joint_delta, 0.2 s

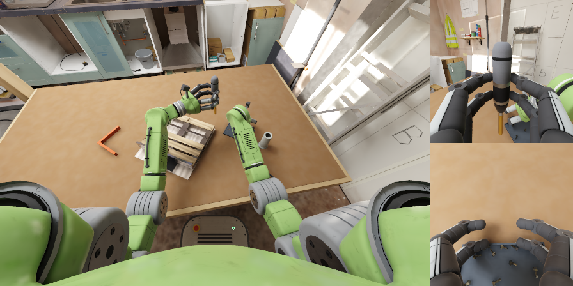R joints -14 -8 60 52 2 -88 157, 646 -161 777, 56 -27 -78, -45 -90 -1, 46, tips 18 -31 131, 18 31 131, -18 33 131, -18 -29 130. L joints 2 -21 71 58 97 -69 41, 618 3 1000, 57 -82 0, -82 -57 0, 23, tips 18 20 145, 18 -20 145, -18 -19 146, -18 20 146. Torso joints 591. Base. Head 0 58. Camera 103 0 1423, 53 0 -85, 0 -100 0

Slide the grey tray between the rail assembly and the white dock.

R486456516529508497491499t500501500i500500500m500503500r500498501 L500499501501500500501485t500469483i500542475m500543473r500456472 B500500500
